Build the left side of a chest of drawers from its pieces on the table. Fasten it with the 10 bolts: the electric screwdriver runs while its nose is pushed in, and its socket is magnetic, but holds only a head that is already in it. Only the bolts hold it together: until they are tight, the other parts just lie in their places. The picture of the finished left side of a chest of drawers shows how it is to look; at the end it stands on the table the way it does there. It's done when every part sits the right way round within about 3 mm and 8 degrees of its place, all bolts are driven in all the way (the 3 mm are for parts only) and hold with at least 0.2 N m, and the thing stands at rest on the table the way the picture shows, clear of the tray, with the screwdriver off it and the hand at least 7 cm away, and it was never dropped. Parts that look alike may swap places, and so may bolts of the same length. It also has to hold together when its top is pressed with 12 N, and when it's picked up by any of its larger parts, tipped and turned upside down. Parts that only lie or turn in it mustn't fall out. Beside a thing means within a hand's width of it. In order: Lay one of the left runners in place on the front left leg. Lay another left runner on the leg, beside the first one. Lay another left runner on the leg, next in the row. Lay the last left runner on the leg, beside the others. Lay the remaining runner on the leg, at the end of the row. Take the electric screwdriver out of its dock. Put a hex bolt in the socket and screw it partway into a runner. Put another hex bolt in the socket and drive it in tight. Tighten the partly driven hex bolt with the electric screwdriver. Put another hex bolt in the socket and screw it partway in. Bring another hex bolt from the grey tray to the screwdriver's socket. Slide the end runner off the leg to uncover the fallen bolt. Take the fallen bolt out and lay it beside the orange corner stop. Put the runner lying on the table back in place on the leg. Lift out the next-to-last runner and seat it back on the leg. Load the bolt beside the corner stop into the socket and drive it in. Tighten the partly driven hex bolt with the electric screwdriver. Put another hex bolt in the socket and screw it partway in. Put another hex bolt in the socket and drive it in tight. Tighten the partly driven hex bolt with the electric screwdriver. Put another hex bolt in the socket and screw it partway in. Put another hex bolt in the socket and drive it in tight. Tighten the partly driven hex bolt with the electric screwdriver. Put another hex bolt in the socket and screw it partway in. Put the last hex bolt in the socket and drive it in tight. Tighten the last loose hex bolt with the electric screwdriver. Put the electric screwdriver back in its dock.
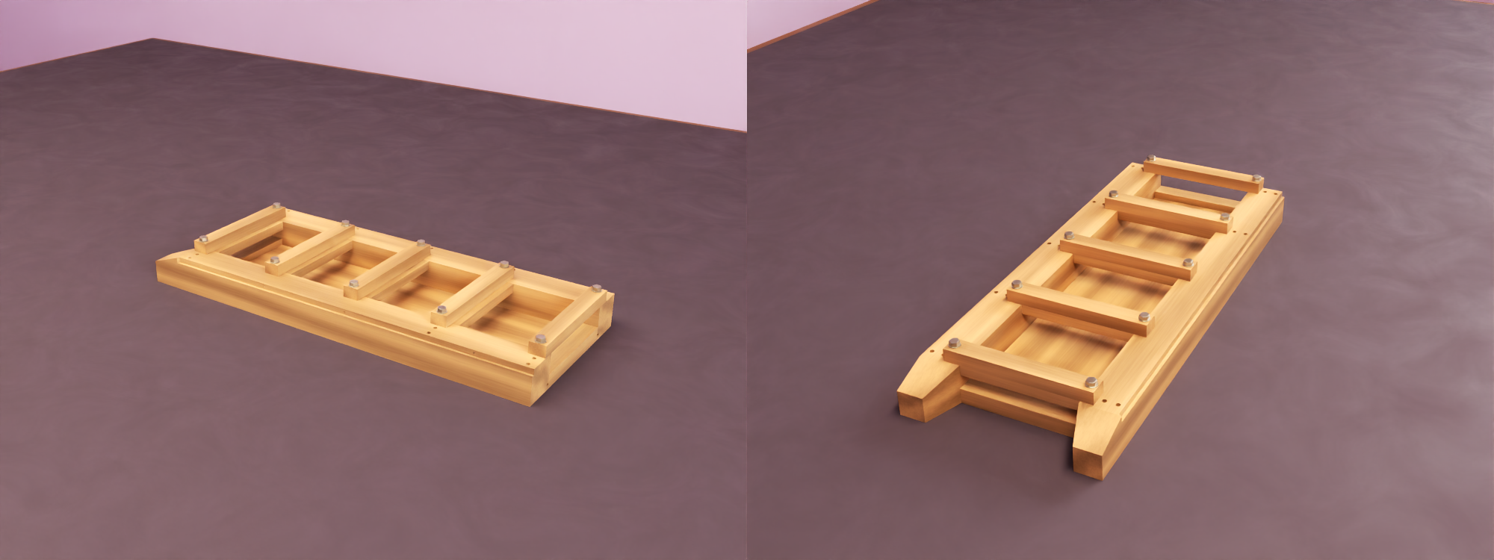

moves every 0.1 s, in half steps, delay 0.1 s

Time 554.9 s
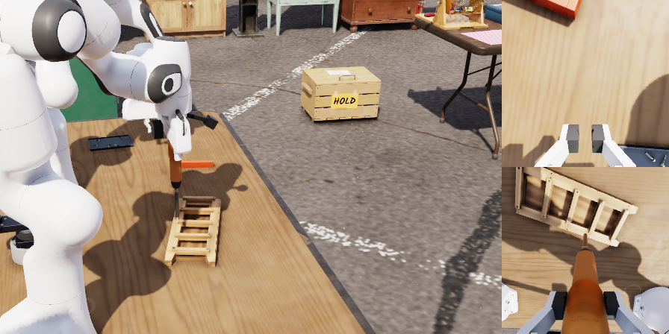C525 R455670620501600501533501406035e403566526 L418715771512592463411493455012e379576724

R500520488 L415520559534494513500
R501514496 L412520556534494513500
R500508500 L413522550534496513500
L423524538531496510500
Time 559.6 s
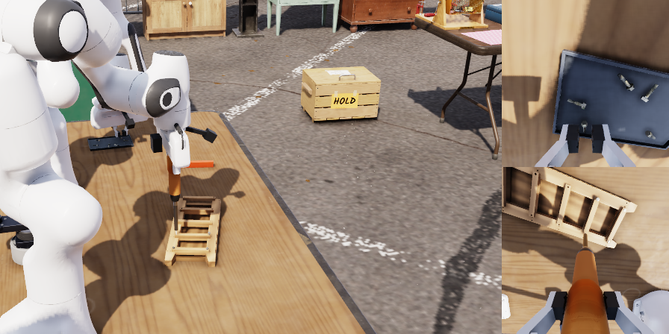C525 R454676618501600500533500406035e404566527 L389727788500600500415500448012e379580732

R502504502
R500504500
R500504500
R500508500
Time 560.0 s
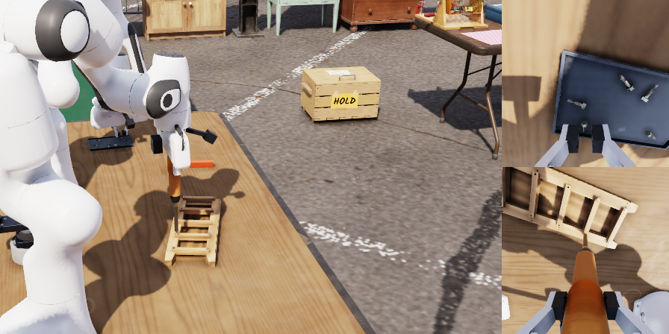C525 R455677618501600501533500406035e405566528 L389727788500600500415500448012e379580732

R500510500
R500510500
R500514500
hold
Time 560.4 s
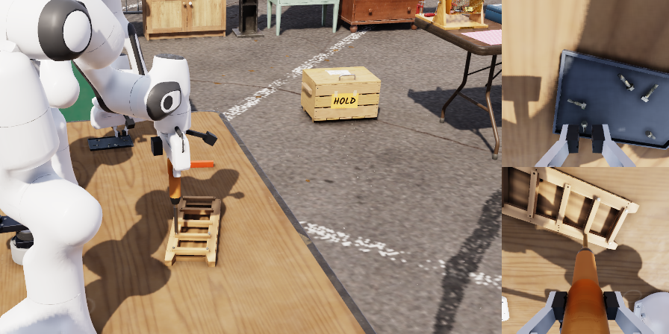C525 R455678619501600500533500406035e406567529 L389727788500600500415500448012e379580732

R500510498
hold
hold
R498510500
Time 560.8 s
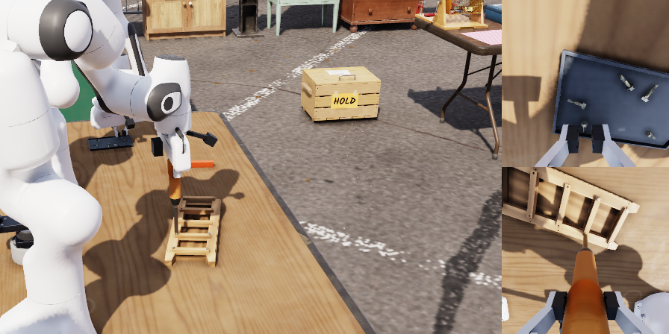C525 R455679619501600500533500406035e406567529 L389727788500600500415500448012e379580732

hold
hold
R500510498
hold
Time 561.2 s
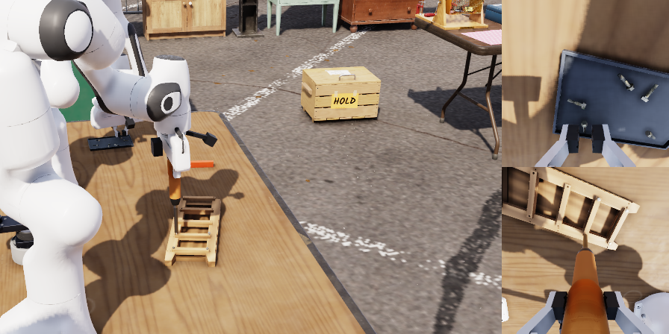C525 R455679619501600500533500406035e406567529 L389727788500600500415500448012e379580732

hold
hold
hold
hold
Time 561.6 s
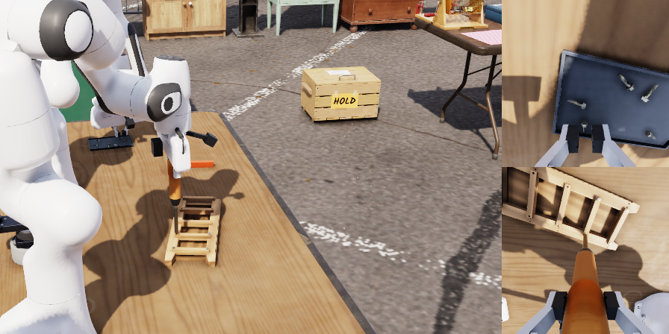C525 R455679619501600500533500406035e406567529 L389727788500600500415500448012e379580732

hold
hold
hold
hold
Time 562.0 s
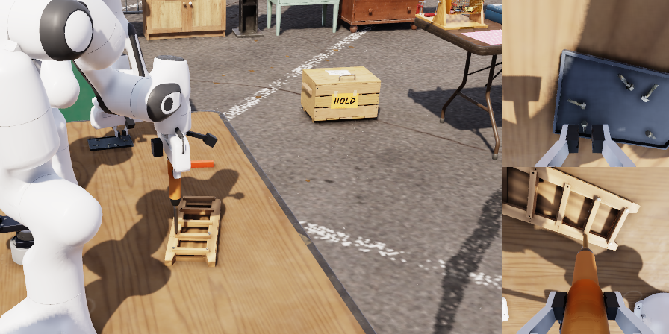C525 R455679619501600500533500406035e406567529 L389727788500600500415500448012e379580732

hold
Re492500509
hold
hold
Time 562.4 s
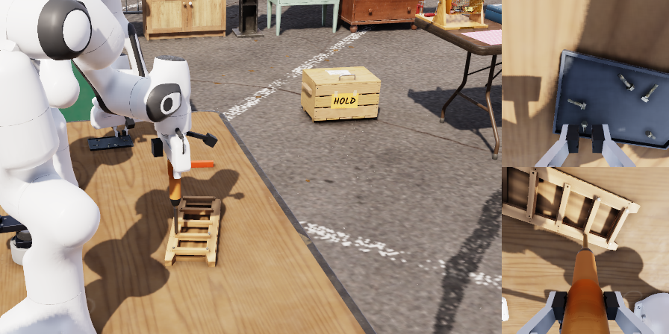C525 R455679619501600500533500406035e405567530 L389727788500600500415500448012e379580732

hold
hold
hold
hold
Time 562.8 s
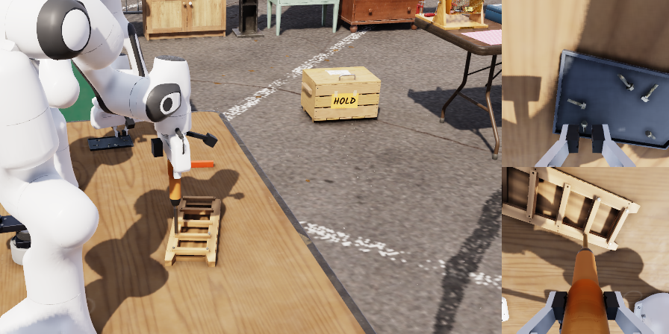C525 R455679619501600500533500406035e405567530 L389727788500600500415500448012e379580732

hold
hold
hold
hold
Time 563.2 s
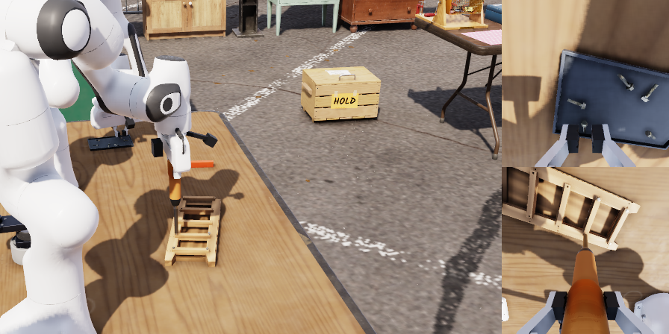C525 R455679619501600500533500406035e405567530 L389727788500600500415500448012e379580732

hold
hold
hold
hold
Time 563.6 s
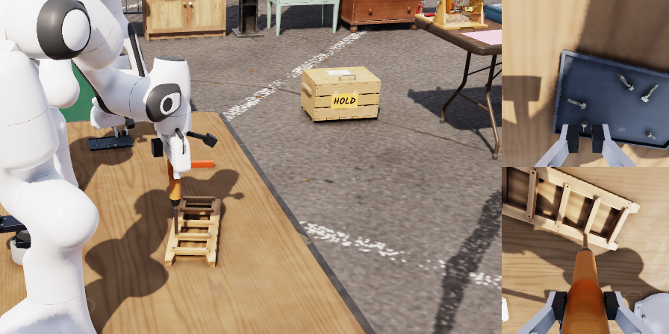C525 R455679619501600500533500406035e405567530 L389727788500600500415500448012e379580732

hold
hold
hold
hold
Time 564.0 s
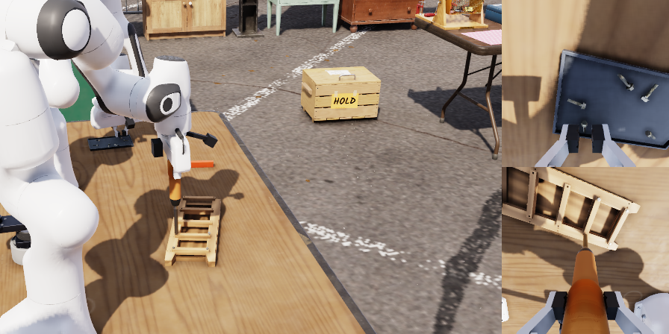C525 R455679619501600500533500406035e405567530 L389727788500600500415500448012e379580732

hold
hold
hold
hold
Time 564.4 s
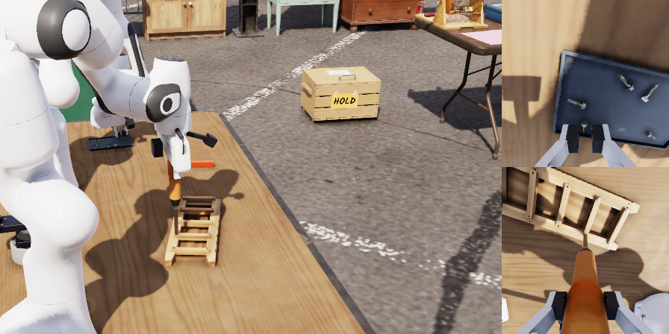C525 R455679619501600500533500406035e405567530 L389727788500600500415500448012e379580732

hold
hold
hold
hold
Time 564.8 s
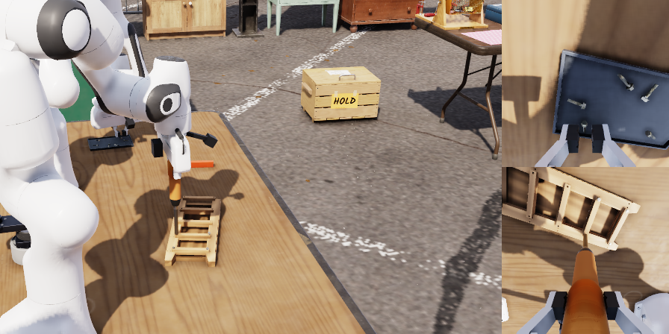C525 R455679619501600500533500406035e405567530 L389727788500600500415500448012e379580732

hold
hold
hold
hold
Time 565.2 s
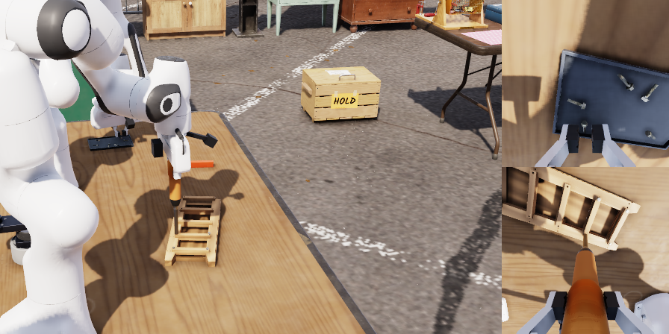C525 R455679619501600500533500406035e405567530 L389727788500600500415500448012e379580732

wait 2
R498508500 L502506502
L502510502
L502510500
L502506500
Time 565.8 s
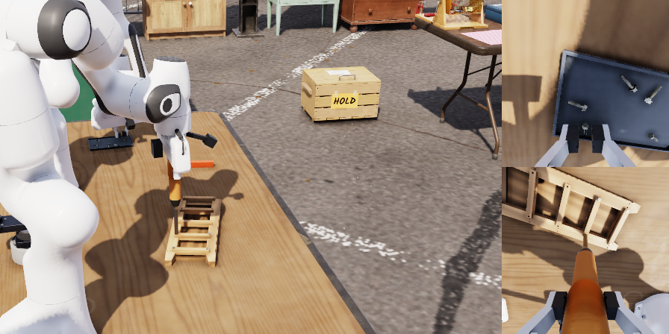C525 R455680619501600500533500406035e405567530 L389728788500600499415500448012e380581734

R500508498 L500506500
L498506500
L498506500
L500504500
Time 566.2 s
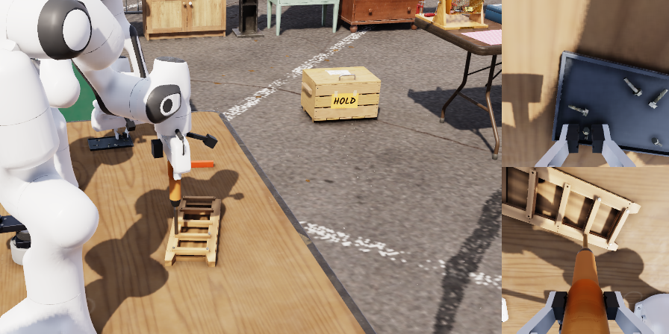C525 R455680618501600500533500406035e405567530 L389729788500600499415500448012e380582735

hold
L500500500500500500488
hold
hold
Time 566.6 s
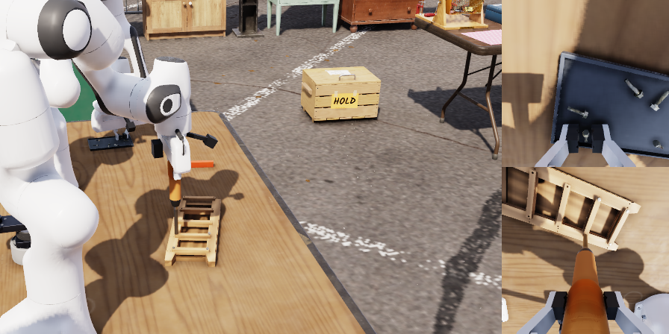C525 R455680618501600500533500406035e405567530 L389730788500600499415500448007e380582735

hold
hold
R498508500
hold
hold
